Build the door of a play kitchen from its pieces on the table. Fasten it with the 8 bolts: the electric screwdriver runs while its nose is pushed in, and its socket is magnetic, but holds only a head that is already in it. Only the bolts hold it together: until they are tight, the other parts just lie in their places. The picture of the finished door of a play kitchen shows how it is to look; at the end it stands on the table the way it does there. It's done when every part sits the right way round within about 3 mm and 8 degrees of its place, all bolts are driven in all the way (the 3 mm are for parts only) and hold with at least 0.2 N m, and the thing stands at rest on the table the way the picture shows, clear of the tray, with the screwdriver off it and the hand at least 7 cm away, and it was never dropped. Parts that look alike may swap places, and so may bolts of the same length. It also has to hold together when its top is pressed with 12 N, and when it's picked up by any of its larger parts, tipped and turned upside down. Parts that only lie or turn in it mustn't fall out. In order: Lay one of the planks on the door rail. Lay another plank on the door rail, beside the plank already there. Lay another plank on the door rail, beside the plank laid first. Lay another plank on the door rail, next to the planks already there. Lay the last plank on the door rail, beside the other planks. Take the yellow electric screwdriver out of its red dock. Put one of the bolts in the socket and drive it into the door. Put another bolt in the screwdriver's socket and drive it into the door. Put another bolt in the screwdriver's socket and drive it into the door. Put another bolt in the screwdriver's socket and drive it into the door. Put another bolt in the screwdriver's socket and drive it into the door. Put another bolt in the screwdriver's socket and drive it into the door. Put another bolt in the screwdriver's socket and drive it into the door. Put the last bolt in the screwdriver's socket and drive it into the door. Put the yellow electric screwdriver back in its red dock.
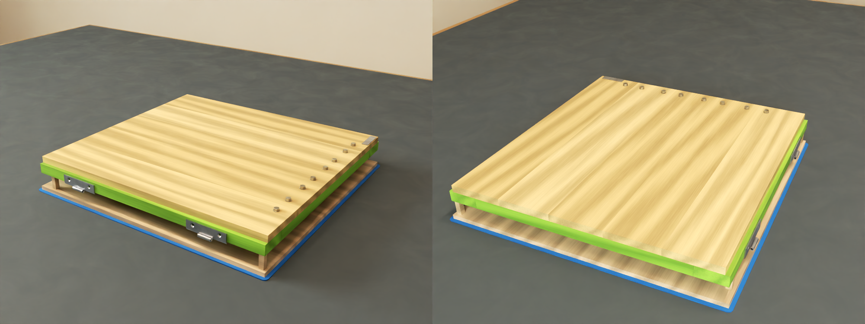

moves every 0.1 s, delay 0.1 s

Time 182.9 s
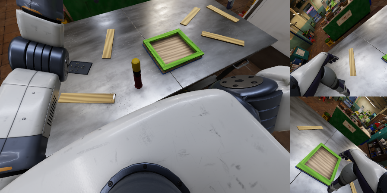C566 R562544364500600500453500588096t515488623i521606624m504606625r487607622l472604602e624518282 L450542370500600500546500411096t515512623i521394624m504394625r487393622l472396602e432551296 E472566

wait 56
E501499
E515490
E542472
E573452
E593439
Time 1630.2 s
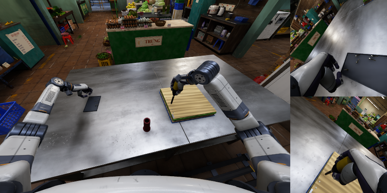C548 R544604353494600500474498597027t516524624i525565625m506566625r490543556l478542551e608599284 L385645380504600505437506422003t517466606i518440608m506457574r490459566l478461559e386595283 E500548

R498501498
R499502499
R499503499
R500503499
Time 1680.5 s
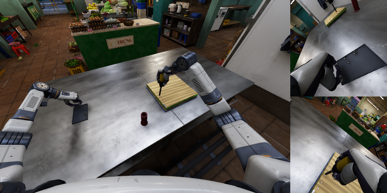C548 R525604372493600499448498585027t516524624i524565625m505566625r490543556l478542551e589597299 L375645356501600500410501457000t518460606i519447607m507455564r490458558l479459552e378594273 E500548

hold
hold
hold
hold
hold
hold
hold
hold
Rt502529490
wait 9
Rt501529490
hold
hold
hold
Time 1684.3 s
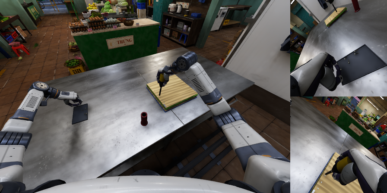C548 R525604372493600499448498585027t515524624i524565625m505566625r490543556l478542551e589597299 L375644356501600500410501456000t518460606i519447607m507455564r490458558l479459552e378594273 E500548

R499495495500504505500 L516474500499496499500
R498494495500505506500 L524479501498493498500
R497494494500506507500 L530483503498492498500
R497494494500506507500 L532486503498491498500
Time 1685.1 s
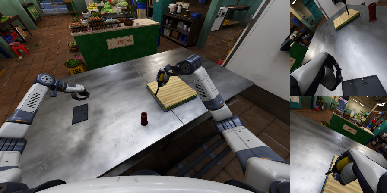C548 R522600368474596501465489593027t515524624i524565625m505566625r490543556l478542551e590603295 L398628358506600496421502438000t518460606i519447607m507455564r490458558l479459552e376595268 E500548

R497494494500506507500 L531490503499491498500
R497494494500506507500 L532489502498491498500e501501501
R497494494500506507500 L532489501498492498500
R497495494500506507500 L530488502498492498500
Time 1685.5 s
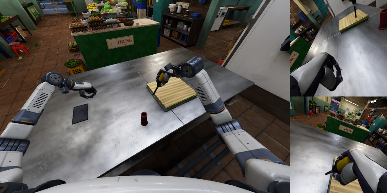C548 R521598365464593504474486596027t515524624i524565625m505566625r490543556l478542551e590606292 L411624359509599494430503428000t518460606i519447607m507455564r490458558l479459552e377596269 E500548

R497494494500506507500 L531489502498491497500
R496494493500506507500 L532489502498491497500
R496494493500506507500 L533491502498492497500t500498499
R497494493500506507500 L532491503497492497500
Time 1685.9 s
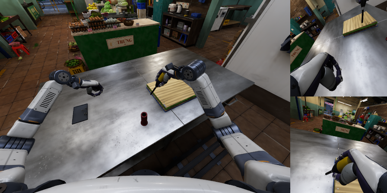C548 R519596363456590507483484597027t515524624i524565625m505566625r490543556l478542551e589609290 L423620360513599493439503421000t518460606i519447607m507455564r490458558l479459552e379598270 E500548

R497494494500506507500 L532493503496492495500
R496494494500506507500 L532494503496493494500
R496495494500506507500 L533495503496494493500
R496495493500506507500 L534495502496494492500
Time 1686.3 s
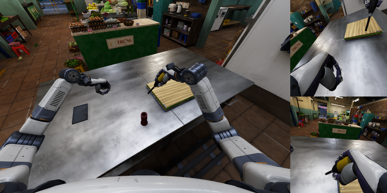C548 R517593361447584512495483598027t515524624i524565625m505566625r490543556l478542551e587613286 L439616361523597489449502414000t518460606i519447607m507455564r490458558l479459552e385601276 E500548

R497495493499506507500 L533497502495494491500
R497494493500506507500 L533500502494495489500
R497495494500506507500 L532503503493496487500
R497495493500506507500 L532505504493496486500
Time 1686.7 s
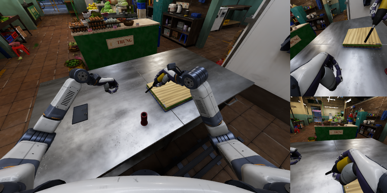C548 R515592358440579516504484599027t515524624i524565625m505566625r490543556l478542551e586616284 L452616362536592484455502411000t518460606i519447607m507455564r490458558l479459552e390604279 E500548

R497495493500506507500 L531506504493496485500i501504498
R496495493500506507500 L531507503493497485500
R496495494499506507500 L532507502494497484500
R494498495499506506500 L532508503493497484500
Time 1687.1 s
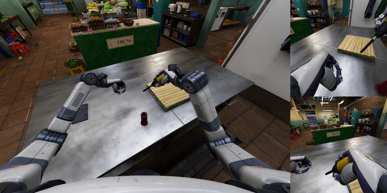C548 R514589356434572521515485598027t515524624i524565625m505566625r490543556l478542551e583619281 L466618363555580477460502408000t518460606i520447607m507455564r490458558l479459552e398609281 E500548

R490502497500506506500 L532509503493496484500
R487507499500505505500 L530508503494497486500
R487511501 L526507501494497488500
R488512502500501501500 L519504501496498491500
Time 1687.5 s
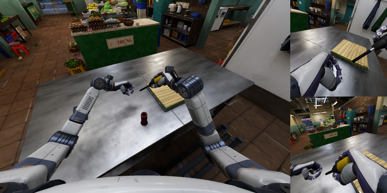C548 R509592355430567526523487596027t514524624i524565625m505566625r490543556l478542551e576624278 L481621364574562473465501406000t518460606i520447607m507455564r490458558l479459552e410617281 E500548

R491509503t503529490 L509502501498499495500
R493505502
R496502501
L500499500
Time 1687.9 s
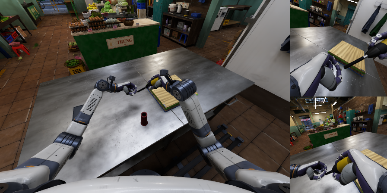C548 R505595356430567526524487596027t515524624i524565625m505566625r490543556l478542551e574625277 L484621365577558472466500406000t518460606i520447607m507455564r490458558l479459552e412618281 E500548

hold
R501499499
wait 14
Rt504529490
hold
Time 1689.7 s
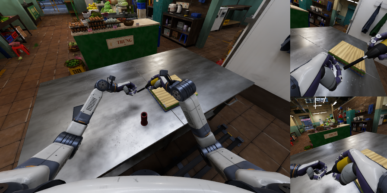C548 R506595356430567526524487596027t515524624i524565625m505566625r490543556l478542551e574625276 L484621365577558472466500406000t518460606i520447607m507455564r490458558l479459552e412618281 E500548

hold
hold
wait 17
Rt502529490
hold
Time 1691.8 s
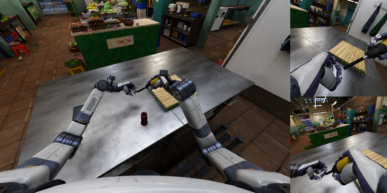C548 R506595356430567526524487596027t515524624i524565625m505566625r490543556l478542551e574625276 L484621365577558472466500406000t518460606i520447607m507455564r490458558l479459552e412618281 E500548

hold
hold
hold
hold
hold
hold
hold
hold
hold
hold
hold
hold
hold
hold
hold
hold
hold
hold
hold
hold
hold
hold
hold
hold
hold
hold
hold
hold
hold
hold
hold
hold
hold
hold
hold
hold
hold
hold
hold
hold
hold
hold
hold
hold
hold
hold
hold
hold
hold
hold
hold
hold
Rt503529490
hold
hold
hold
hold
hold
hold
hold
Rt503529491
hold
hold
hold
Rt503529490
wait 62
L500499499500499502500
L501498498499496508500
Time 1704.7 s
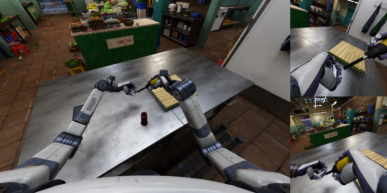C548 R506595356430567526524487596027t515524624i524565625m505566625r490543556l478542551e574625276 L484621365577558472466500406000t518460606i520447607m507455564r490458558l479459552e411618281 E500548

L501496498499494512500
L501496498
L502497499500499503500
L502499499
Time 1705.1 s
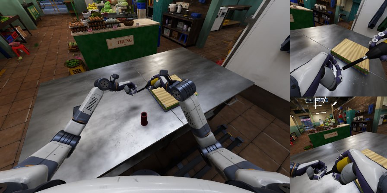C548 R505595356430566526524487596027t515524624i524565625m505566625r490543556l478542551e574625277 L484620364571566476471496404000t518460606i520447607m507455564r490458558l479459552e410616282 E500548

L502498499
hold
L501498498
L501498497
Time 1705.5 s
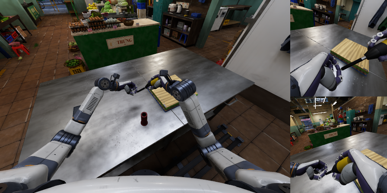C548 R506595356430567526524487596027t515524624i524565625m505566625r490543556l478542551e574625276 L485620364570567476471496404000t518460606i520447607m507455564r490458558l479459552e410616282 E500548

L501498496
L502498499t500497499
L504498502
Rt504529490 L505499503
